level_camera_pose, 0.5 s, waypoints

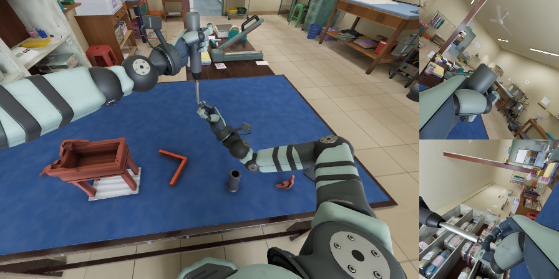R -40 326 437, -77 -63 -10, -13 0 99, 0, tips 15 33 91, 16 43 91, 6 37 57, -8 35 50. L 17 130 442, 98 -8 15, 16 5 -99, 0, tips 30 -55 86, 16 -30 59, 5 -30 58, -7 -27 54. Base. Head -23 48. Camera 1360, 0 75 67, 100 0 0
R490582359423437490487500599000t500500500i500500500m500500500r500500500 L504533361598492515516505401000t500500500i500500500m500500500r500500500 B500500500 E500500

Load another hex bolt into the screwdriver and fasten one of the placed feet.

R490581359420441489487499599000t500503498i500497499m500500499r500501500 L504532360598492515516505401000t498497498i501493486m500491488r499489491 E501500
